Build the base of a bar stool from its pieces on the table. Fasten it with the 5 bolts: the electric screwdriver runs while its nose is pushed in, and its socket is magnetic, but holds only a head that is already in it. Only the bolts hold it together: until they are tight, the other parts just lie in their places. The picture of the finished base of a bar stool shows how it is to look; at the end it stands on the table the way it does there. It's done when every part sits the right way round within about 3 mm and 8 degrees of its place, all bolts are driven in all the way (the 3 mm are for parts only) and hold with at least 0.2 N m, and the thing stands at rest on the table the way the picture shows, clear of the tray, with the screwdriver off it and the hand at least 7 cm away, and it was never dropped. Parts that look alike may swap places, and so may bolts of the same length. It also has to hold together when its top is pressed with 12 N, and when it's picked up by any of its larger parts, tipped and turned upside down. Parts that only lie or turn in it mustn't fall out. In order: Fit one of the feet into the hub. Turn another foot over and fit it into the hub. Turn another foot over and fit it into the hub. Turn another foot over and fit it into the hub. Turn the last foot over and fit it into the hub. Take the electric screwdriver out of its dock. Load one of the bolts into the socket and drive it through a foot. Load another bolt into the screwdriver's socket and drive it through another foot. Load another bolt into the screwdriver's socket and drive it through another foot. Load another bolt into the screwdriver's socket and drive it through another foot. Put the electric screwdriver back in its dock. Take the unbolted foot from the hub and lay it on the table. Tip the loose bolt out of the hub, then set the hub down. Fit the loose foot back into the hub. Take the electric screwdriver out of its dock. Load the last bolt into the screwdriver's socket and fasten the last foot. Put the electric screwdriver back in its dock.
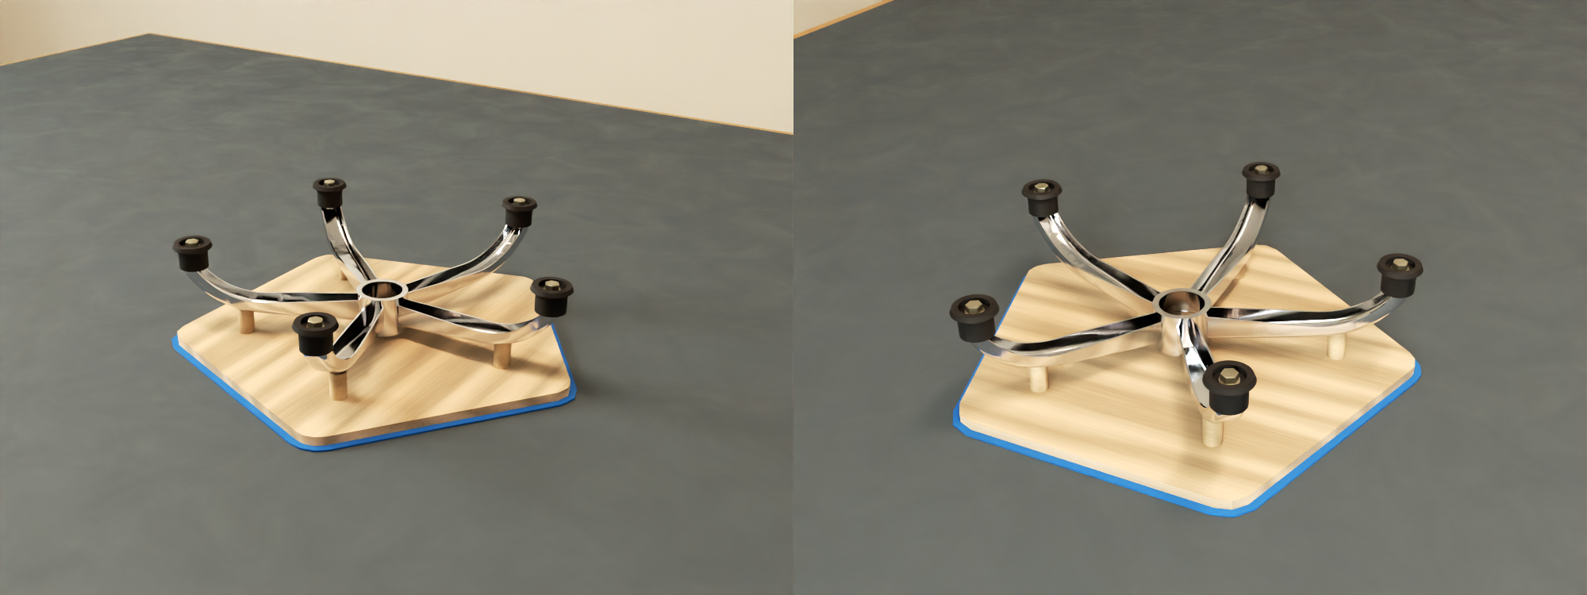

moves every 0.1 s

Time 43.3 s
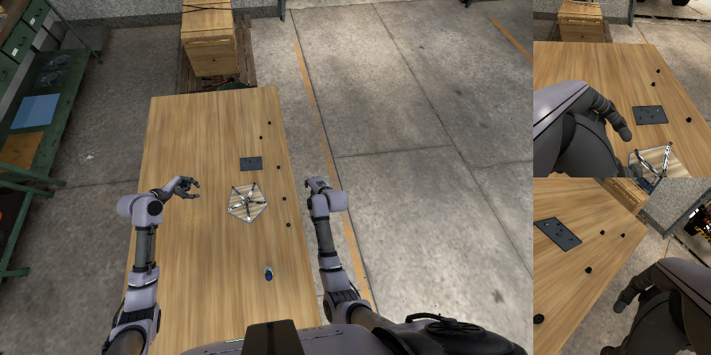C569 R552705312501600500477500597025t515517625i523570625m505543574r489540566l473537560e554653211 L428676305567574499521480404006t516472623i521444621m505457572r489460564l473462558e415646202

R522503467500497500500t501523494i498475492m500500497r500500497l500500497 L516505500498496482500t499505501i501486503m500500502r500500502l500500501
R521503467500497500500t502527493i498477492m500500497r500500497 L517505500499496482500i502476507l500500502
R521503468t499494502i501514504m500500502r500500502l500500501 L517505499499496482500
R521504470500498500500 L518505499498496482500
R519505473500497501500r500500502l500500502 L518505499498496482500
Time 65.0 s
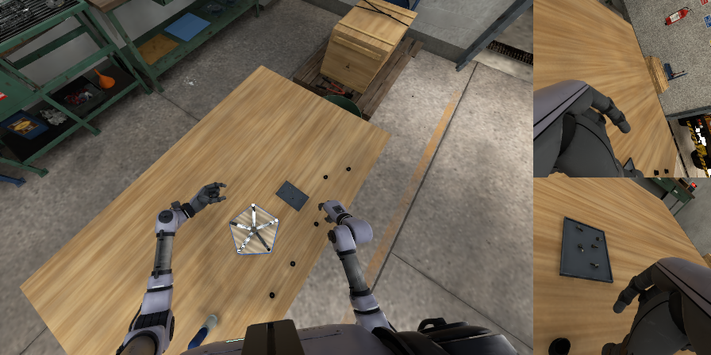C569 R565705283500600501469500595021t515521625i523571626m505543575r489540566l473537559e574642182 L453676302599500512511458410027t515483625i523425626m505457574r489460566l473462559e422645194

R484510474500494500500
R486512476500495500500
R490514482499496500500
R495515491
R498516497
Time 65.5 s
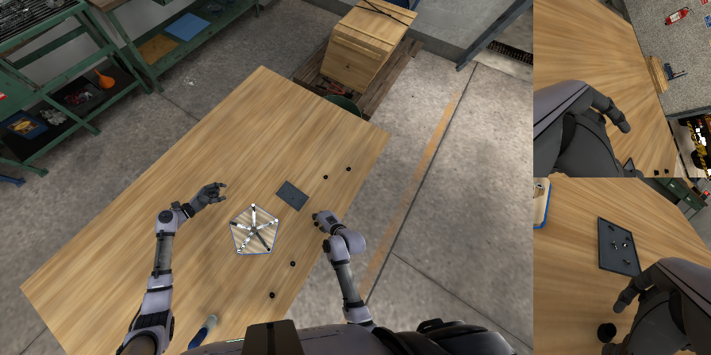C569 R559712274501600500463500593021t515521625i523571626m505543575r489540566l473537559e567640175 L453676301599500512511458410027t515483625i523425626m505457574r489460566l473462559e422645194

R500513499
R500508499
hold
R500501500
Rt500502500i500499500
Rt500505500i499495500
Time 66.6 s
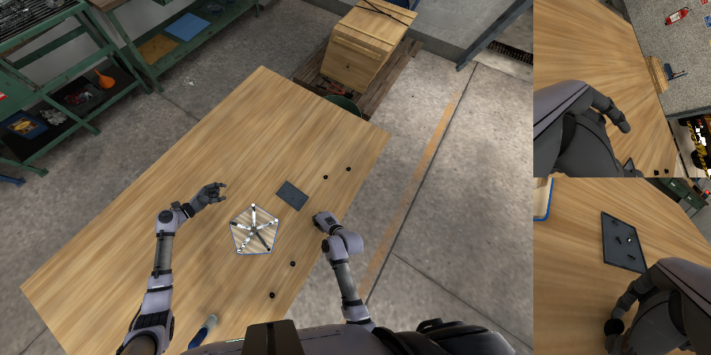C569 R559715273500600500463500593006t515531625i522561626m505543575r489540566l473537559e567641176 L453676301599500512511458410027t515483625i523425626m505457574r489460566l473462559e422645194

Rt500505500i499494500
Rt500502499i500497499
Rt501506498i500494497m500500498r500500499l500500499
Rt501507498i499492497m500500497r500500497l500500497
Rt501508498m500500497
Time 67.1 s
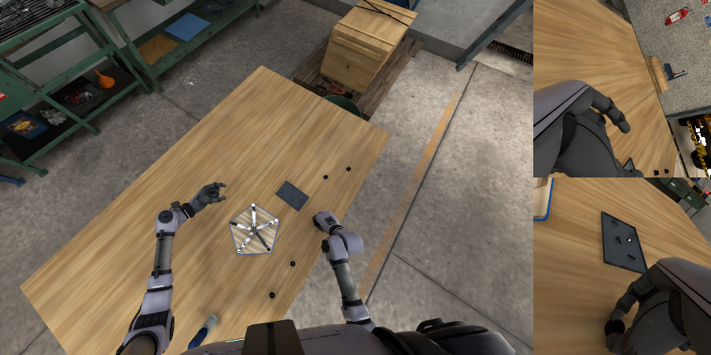C569 R559715273500600500463500593004t514532625i521559626m505544572r489540564l473537557e567641175 L453676301599500512511458410027t515483625i523425626m505457574r489460566l473462559e422645194

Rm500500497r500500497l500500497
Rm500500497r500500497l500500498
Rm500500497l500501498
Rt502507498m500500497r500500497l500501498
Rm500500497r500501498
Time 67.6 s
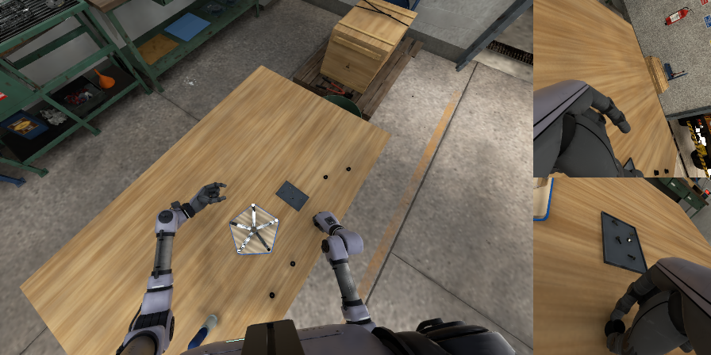C569 R559715273500600500463500593004t514532624i521559626m505544568r489540560l473538554e567641176 L453676301599500512511458410027t515483625i523425626m505457574r489460566l473462559e422645194

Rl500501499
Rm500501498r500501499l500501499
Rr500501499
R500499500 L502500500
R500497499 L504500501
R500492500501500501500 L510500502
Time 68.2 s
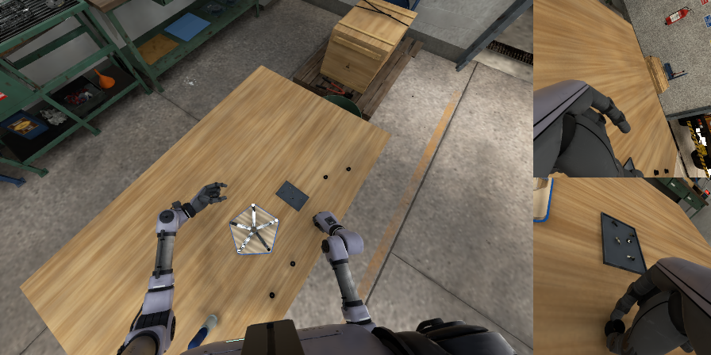C569 R559714273500600500463500593004t514532624i521559626m505545565r488542558l472539553e567641175 L454676302599500512511458410027t515483625i523425626m505457574r489460566l473462559e422646195

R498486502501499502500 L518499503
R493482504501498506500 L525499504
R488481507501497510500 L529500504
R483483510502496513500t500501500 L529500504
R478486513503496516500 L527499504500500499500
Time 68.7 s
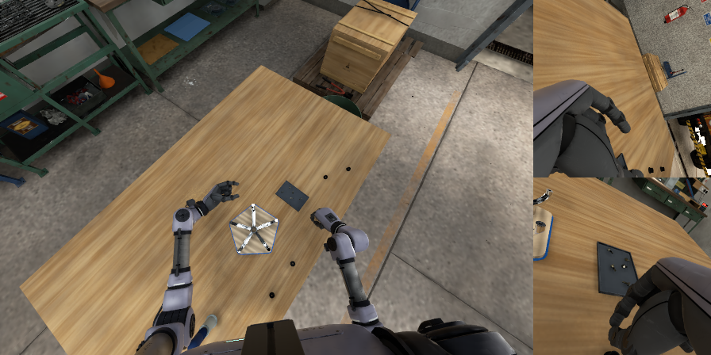C569 R552705277485599503459491591000t516539623i521552624m505545565r488542558l472539553e571640176 L467676304599500512511458410027t515483625i523425626m505457574r489460566l473462559e435648196

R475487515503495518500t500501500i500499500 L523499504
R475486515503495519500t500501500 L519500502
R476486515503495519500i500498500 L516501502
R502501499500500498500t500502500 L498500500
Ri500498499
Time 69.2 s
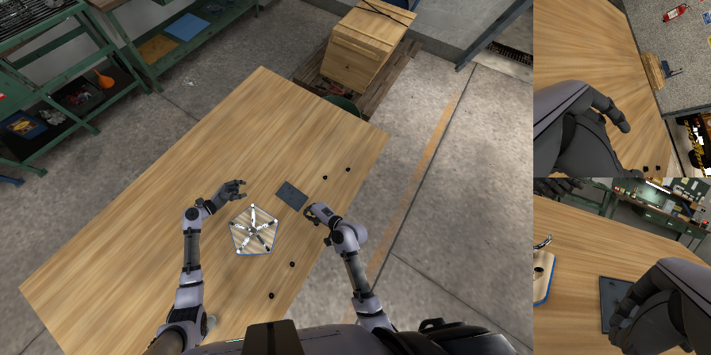C568 R544701282467594505456481588000t516539623i521551624m505545565r488542558l472539553e575641180 L474676305599499512510458410027t515483625i523425626m505457574r489460566l473462559e442649196

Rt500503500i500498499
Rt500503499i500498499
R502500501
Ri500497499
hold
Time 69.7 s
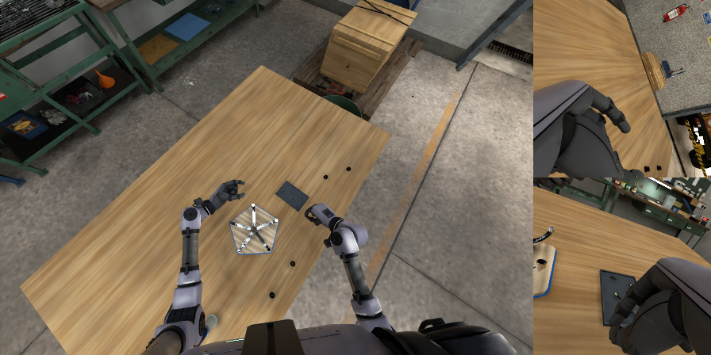C569 R546702280471596504457483589000t515540623i521551624m505545565r488542558l472539553e574641179 L472675304599499512510458410027t515483625i523425626m505457574r489460566l473462559e441649197

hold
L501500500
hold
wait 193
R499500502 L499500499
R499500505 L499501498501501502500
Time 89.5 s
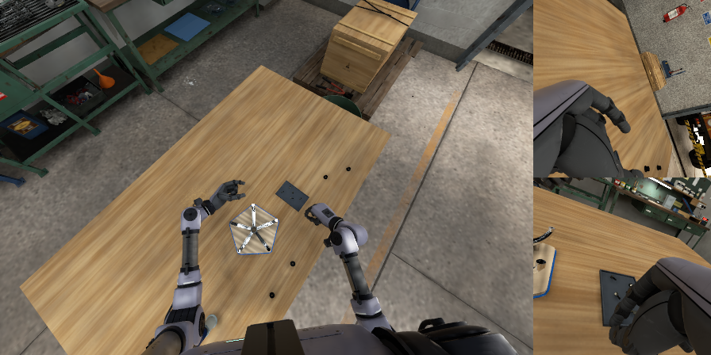C569 R546702281471596504457483589000t515540623i521551624m505545565r488542558l472539553e574641180 L472676304599499512510458410027t515483625i523425626m505457574r489460566l473462559e441649196

R498500512500498498500 L498503496503503505500
R498500520500496496500 L497505493504505507500t500498500i500501500
R497500527500495495500t500499500i500501500m500499501r500500501l500500501 L495507490506507510500
R496501531500494495500t500491501i501510501m500499505r500499504l500499503 L494509487507509512500t501489498i499510498m500500499r500500499l500500499
R495502535500493494500t500484502i502518502m500500506r500499506l500499505 L492509486508510513500t501480495i498519495m500500497r500500497l500500497
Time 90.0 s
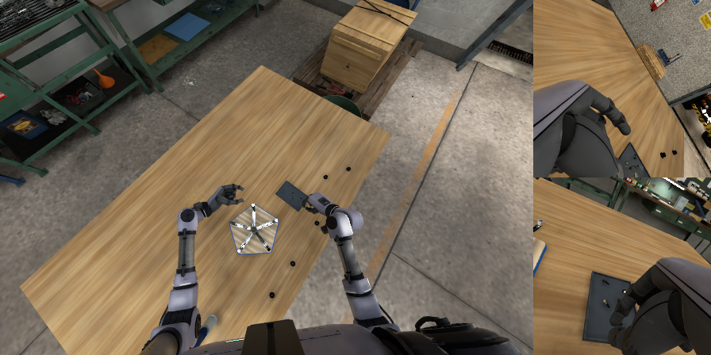C569 R544702293478597502448486585000t515535624i521557624m505543568r488541561l473539555e571646191 L470680299599515501506468405017t515476624i522431625m505457574r489460566l473462559e439649195

R494502538500493494500t500484501i502518501m500500506r500499506l500499505 L491508487508510513500t502475493i498524492
R494501539500493494500m500500505r500499504l500499504 L489507487508509513500t500506502i501493502m500500501r500500501l500500501
R495501538501493493500t500495500 L488507486507509513500t499515504
R495501537501493493500 L488506486507510513500
R494501536500494494500 L486505487508510514500l500500501
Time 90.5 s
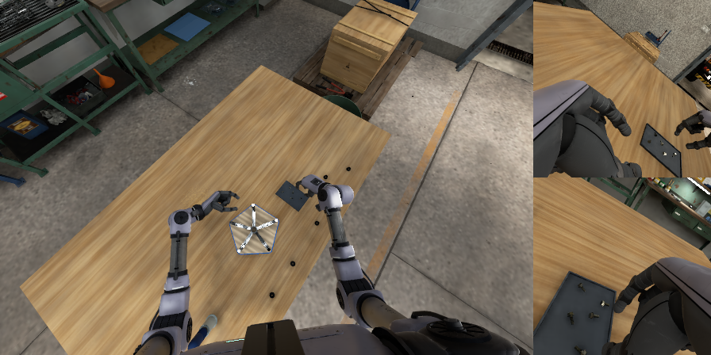C569 R542703314489599500437492577021t515521625i523571625m505544574r489540566l473537560e563649214 L464684291591540488495482402020t515478624i523429626m505457574r489460566l473462559e433648193

R494500536500494494500 L486503488508509513500
R495501535501493493500 L486503486508509513500
R495502532501494494500 L486502485507510513500
R495502528500495495500 L486502485507510513500
R496501520500496496500 L487502485508510513500
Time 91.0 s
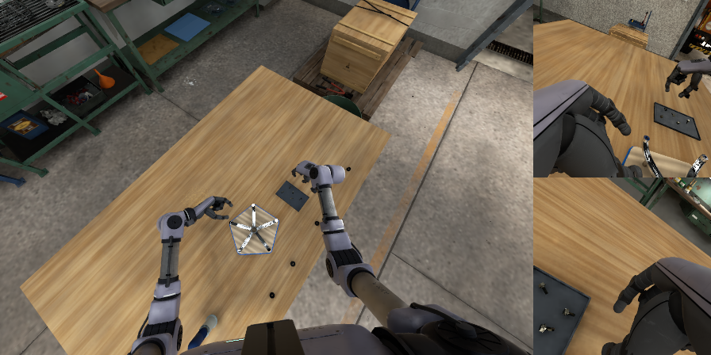C569 R540704330498600500428499570021t515521625i523571625m505544574r489540566l473537560e557646234 L456686283576562481481494402021t515479624i523428626m505457574r489460566l473462559e428647189

R497499511 L487502486508509513500
R499500504 L486501487508509513500
R500500501 L486501488507509513500
L487501489507510513500
L488501488508510513500
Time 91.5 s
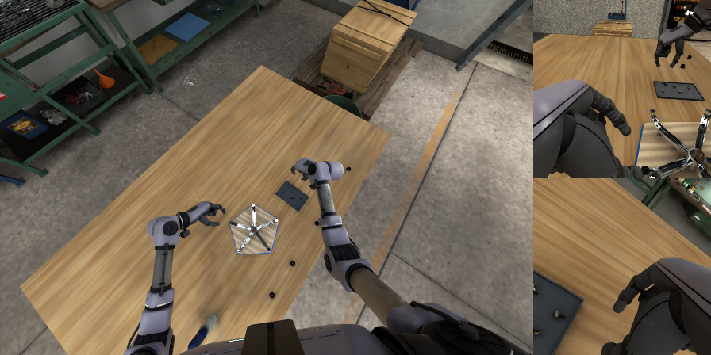C569 R539704332500600500428500569021t515521625i523571625m505544574r489540566l473537560e556645238 L448688277555581480465501406021t515479624i523428626m505457574r489460566l473462559e424645184

L490501488508509513500
L491501488508509514500
L493502490507509513500
L495502491507510513500
L497503492507510513500
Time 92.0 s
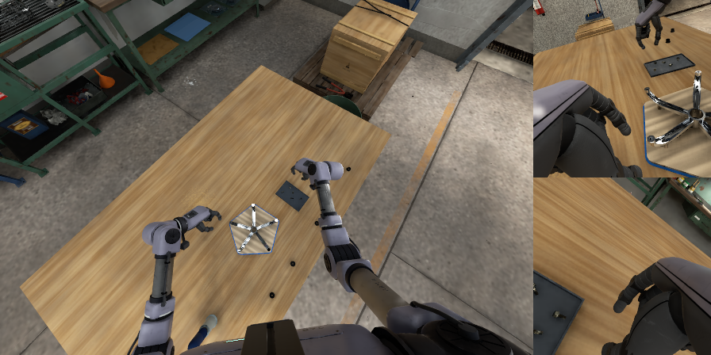C569 R539704332500600500428500569021t515521625i523571625m505544574r489540566l473537560e556645238 L443689271531594486449504414021t515479624i523428626m505457574r489460566l473462559e425644179

L499503492508510514500
L501504492508509514500
L502504492508509513500
L504504493507509512500
L504504495505507511500
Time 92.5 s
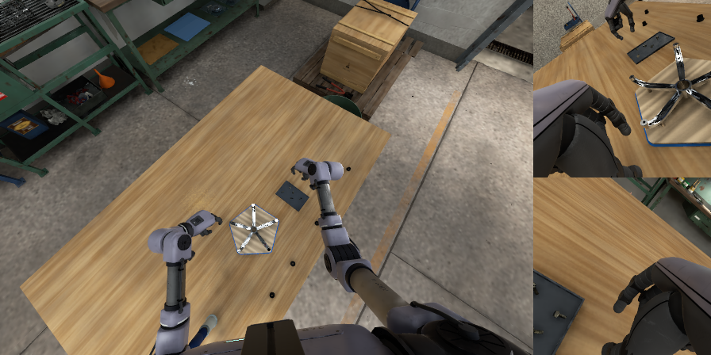C569 R539704332500600500428500569021t515521625i523571625m505544574r489540566l473537560e556645238 L443691268507600496435502424021t515479624i523428626m505457574r489460566l473462559e437645175

L503504496504505508500
L502502498503503504500
L500500499501502502500
L500500500
hold
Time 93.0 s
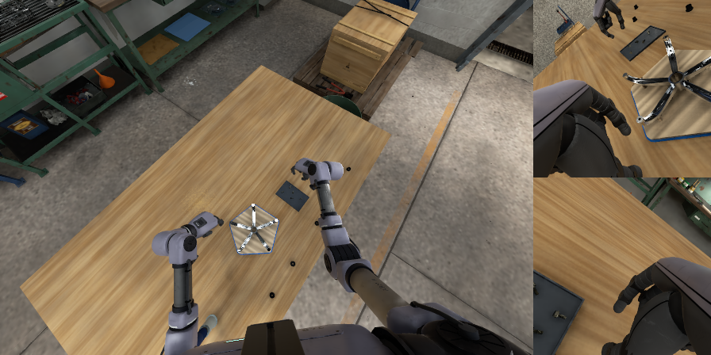C569 R539704332500600500428500569021t515521625i523571625m505544574r489540566l473537560e556645238 L443692267501600499431500427021t515479624i523428626m505457574r489460566l473462559e443646174

hold
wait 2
B499498502
B498492506
B496482513
B494472521
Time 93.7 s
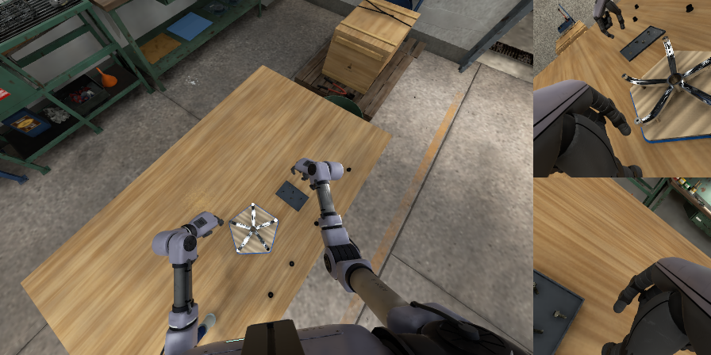C569 R539704332499600500427500569021t515521625i523571625m505544574r489540566l473537560e557645238 L444692267501600499432500427021t515479624i523428626m505457574r489460566l473462559e445646173

B492463529
B491455535
B489448539
B488442543
B488437548
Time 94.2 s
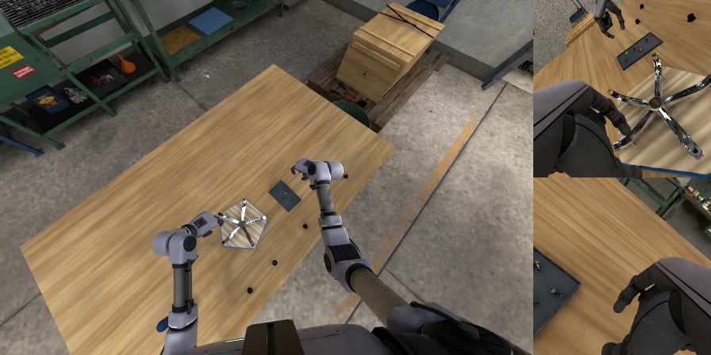C568 R544707332500600500427500568021t515521625i523571625m505544574r489540566l473537560e562647238 L449695265501600499433500426021t515479624i523428626m505457574r489460566l473462559e451648172

B488433551
B487432552
B486430553
B487432552
B488433552
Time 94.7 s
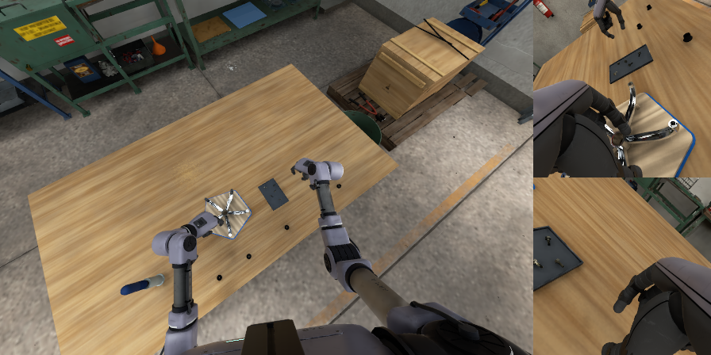C568 R541706337500600500426500567021t515521625i523571625m505544574r489540566l473537560e559647243 L446694270501600499433500426021t515479624i523428626m505457574r489460566l473462559e448647177

B488436549
B488441544
B489447540
B491454536
B492462530
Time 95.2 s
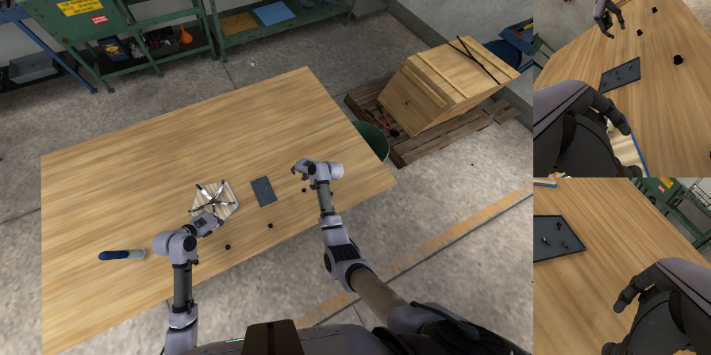C568 R543707336500600500427500568021t515521625i523571625m505544574r489540566l473537560e560647242 L447695270501600499432500426021t515479624i523428626m505457574r489460566l473462559e448648176

B493469524
B495479515
B498489508
hold
hold
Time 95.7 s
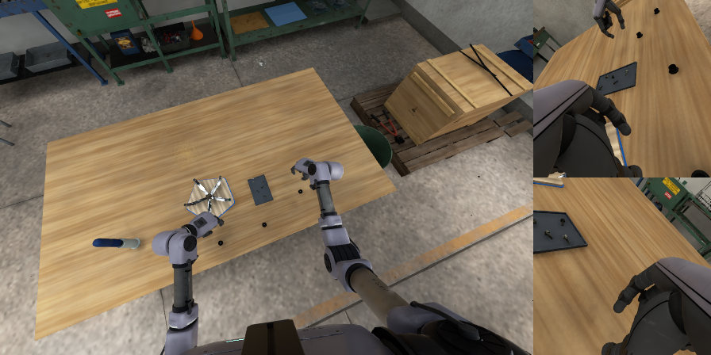C569 R541708336500600500427500569021t515521625i523571625m505544574r489540566l473537560e557649241 L445696270501600499432500427021t515479624i523428626m505457574r489460566l473462559e445650177

hold
hold
hold
hold
hold
hold
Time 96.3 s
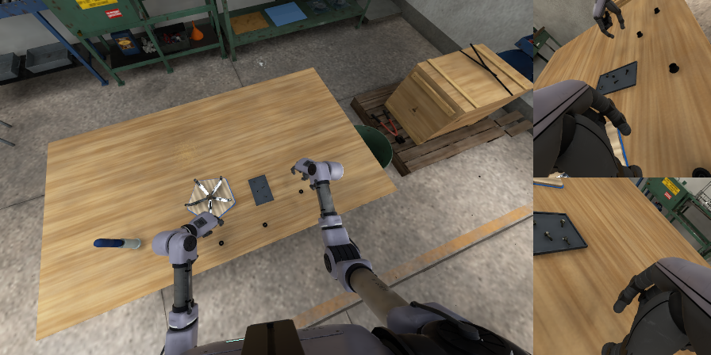C569 R541708335500600500427500569021t515521625i523571625m505544574r489540566l473537560e558649241 L445696270501600499432500427021t515479624i523428626m505457574r489460566l473462559e445650177

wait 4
L500501500
L500503500
L501508500
L502515500
L502520500500501500500
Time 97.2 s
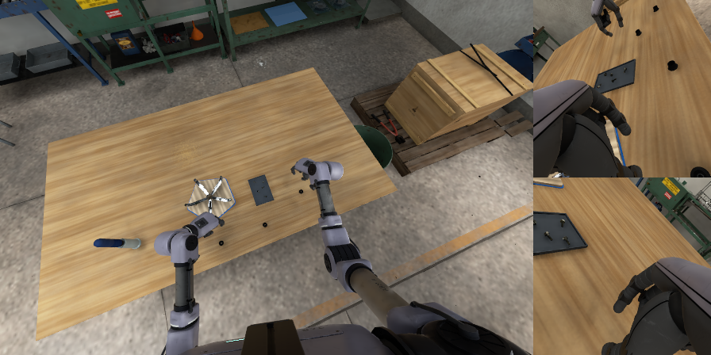C569 R541708335500600500427500569021t515521625i523571625m505544574r489540566l473537560e558649241 L446700270501600499432500427021t515479624i523428626m505457574r489460566l473462559e446650177

L502521499
L502518498
L502512498
L500506499
hold
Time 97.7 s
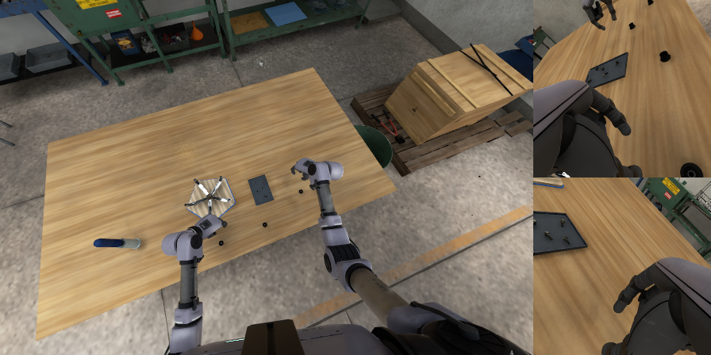C569 R541708335500600500427500569021t515521625i523571625m505544574r489540566l473537560e558649241 L446708270501600499431500427021t515479624i523428626m505457574r489460566l473462559e447650177

L500501499
hold
L500500500
hold
hold
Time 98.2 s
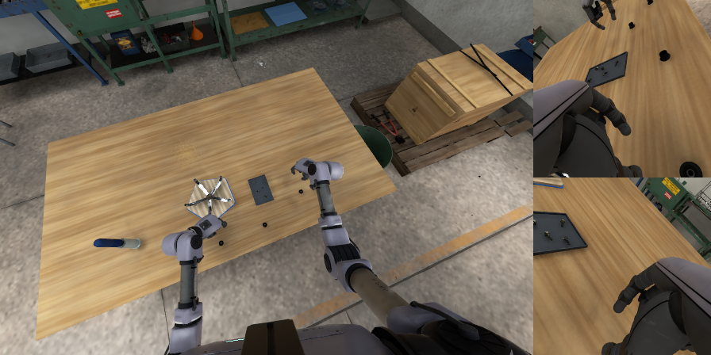C569 R541708335500600500427500569021t515521625i523571625m505544574r489540566l473537560e558649241 L446708270501600499431500427021t515479624i523428626m505457574r489460566l473462559e447650177

hold
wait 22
L501501497500502500500
L501502492500504500500
L502504482500508500500
L502507472501513500500
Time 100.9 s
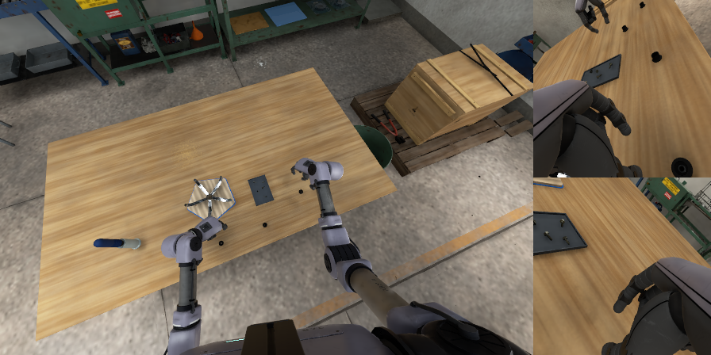C569 R541708336500600500427500569021t515521625i523571625m505544574r489540566l473537560e558649241 L447709266500600499427500432021t515479624i523428626m505457574r489460566l473462559e446649175

L503511471501515500500
L502514477500513500500
L502516486500508500500
L501518494500504500500
L500517498
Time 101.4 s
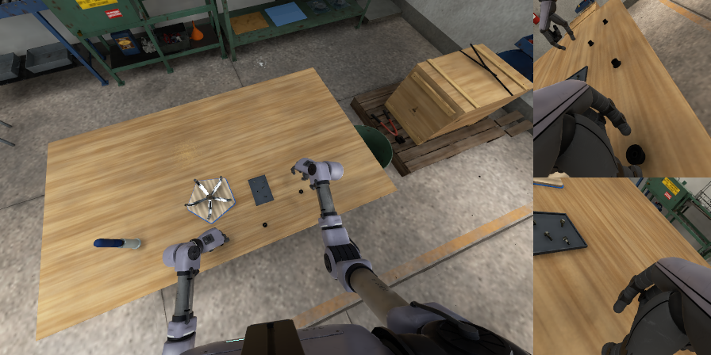C569 R541708335500600500427500569021t515521625i523571625m505544574r489540566l473537560e558649241 L448716255500600500415500447021t515479624i523428626m505457574r489460566l473462559e444647170

L499511500
L499505500
hold
hold
Lt500497500i500502500
Lt500494500i499505500
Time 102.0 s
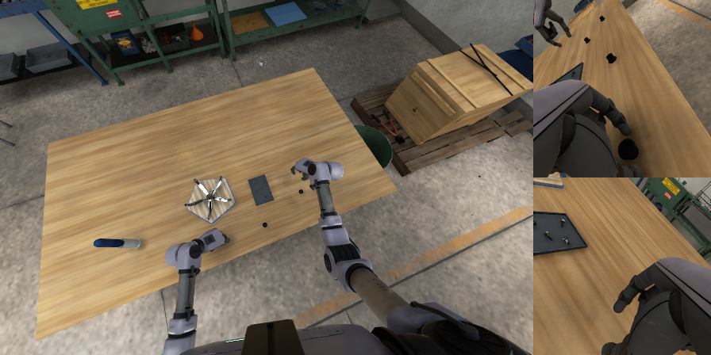C569 R541708335500600500427500569021t515521625i523571625m505544574r489540566l473537560e558649241 L447719255500600500415500447020t515478624i523429626m505457574r489460566l473462559e444648171

hold
Lt500495500i499505500
Lt500495500i499505500
Li499505500
Lt500495500i499506500
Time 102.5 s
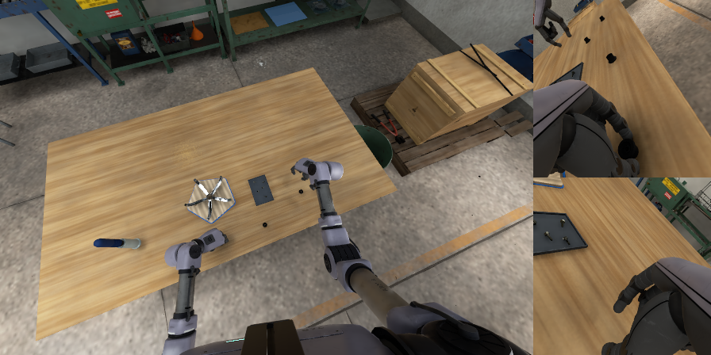C569 R541708335500600500427500569021t515521625i523571625m505544574r489540566l473537560e558649241 L447719255500600500415500447009t515471625i522437626m505457574r489460566l473462559e444648171

Lt500495500i499506500
Lt500498499i500502499
Lt501495498i500506498m500500499r500500499l500500499
Lt501493498i499507497m500500497r500500497l500500497
hold
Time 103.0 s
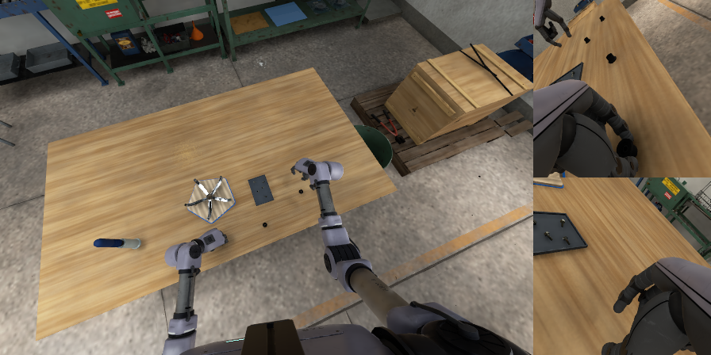C569 R541708335500600500427500569021t515521625i523571625m505544574r489540566l473537560e558649241 L448719255500600500415500447005t515469624i522440625m505456573r489460565l473462558e444648171

Lm500500497r500500497l500500497
L500499500m500500497r500500497l500500498
L500497500m500500497l500500498
L500493500m500500497r500500497l500499498
L499488500500499500500m500500497r500499498
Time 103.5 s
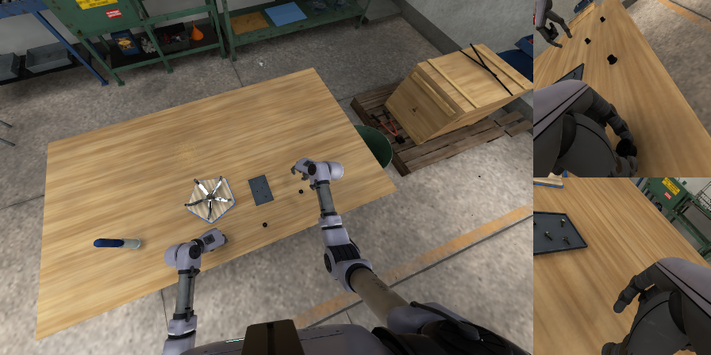C569 R541708335500600500427500569021t515521625i523571625m505544574r489540566l473537560e558649241 L448718255500600500415500447004t514468624i522441625m505456568r489459560l473462554e443647170

L496485502500496500500r500499498
L493483505500493500500m500499498l500499499
L490482508500489500500
L486481511500485500500
L483481513500483500500
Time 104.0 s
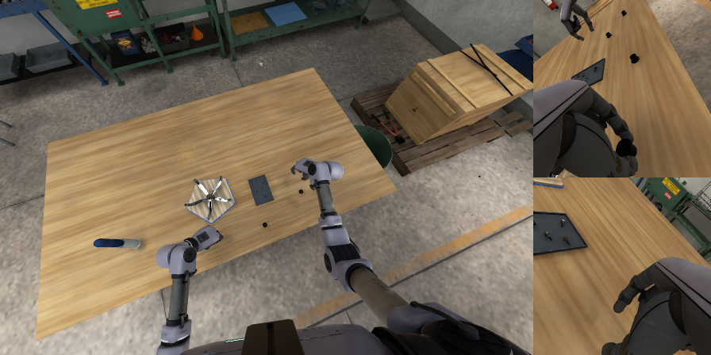C569 R541708335500600500427500569021t515521625i523571625m505544574r489540566l473537560e558649241 L443709259500600500425500434005t514468624i522441625m505455565r488459558l472461553e440646168

L481481516500482500500
L482483516500481500500
L483484515500481500500
L484485514500482500500
L484486515501482500500
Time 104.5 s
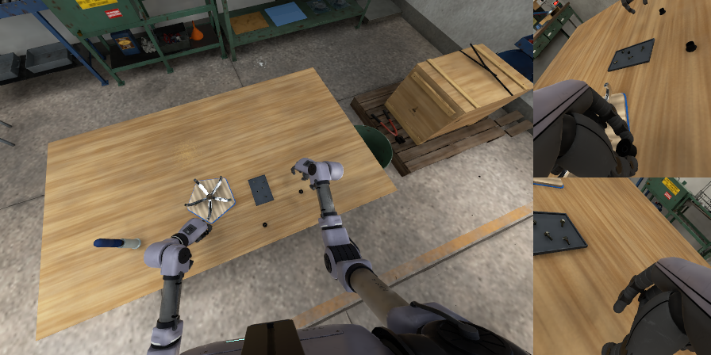C569 R541708335500600500427500569021t515521625i523571625m505544574r489540566l473537560e558649241 L435701266501600500448500415005t514468624i522441625m505455565r488459558l472461553e435645168

L484488516500482501500
L484489515500482501500
L485491515500482500500
L484493514500482500500
L484495514500481501500
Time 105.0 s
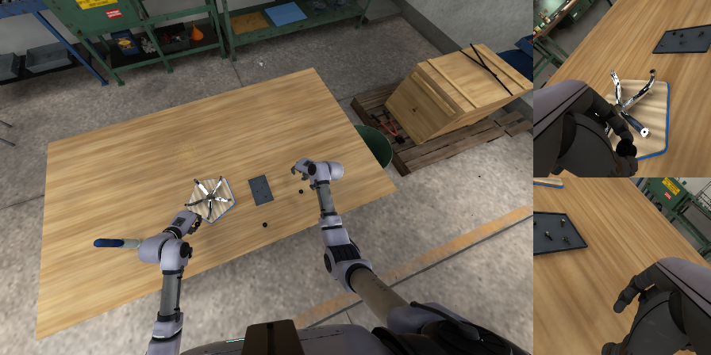C569 R541708335500600500427500569021t515521625i523571625m505544574r489540566l473537560e558649241 L425695274501600499482500402005t514468624i522441625m505455565r488459558l472461553e435647172

L484497515500481501500
L484498514500482501500
L483498513500482501500
L483500512500482501500t502494499
L484502513500482500500
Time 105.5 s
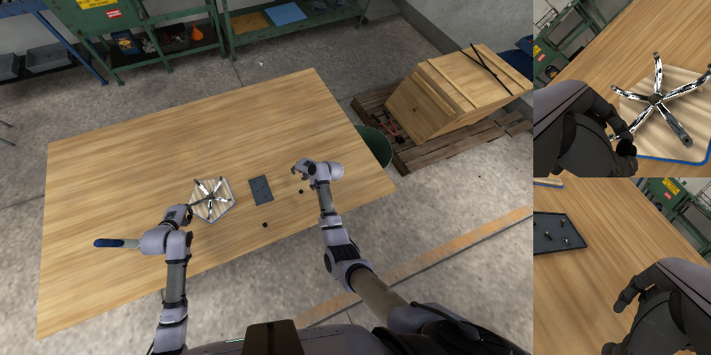C569 R541708335500600500427500569021t515521625i523571625m505544574r489540566l473537560e558649241 L416693282500600499516499401005t514468624i522441625m505455565r488459558l472461553e437650179

L484504514500482500500
L484505514500482501500t501494498
L485506514500482501500
L485506515500482501500
L485506514500482501500
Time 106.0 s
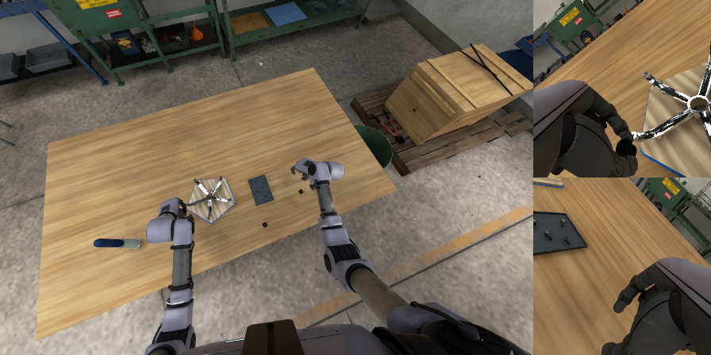C569 R541708335500600500427500569021t515521625i523571625m505544574r489540566l473537560e558649241 L408696289501600499547499412004t515468624i522441625m505455565r488459558l472461553e439652189

L486507513500483501500
L489509509500487500500
L491510506500491500500
L494508503500495501500
L497505501
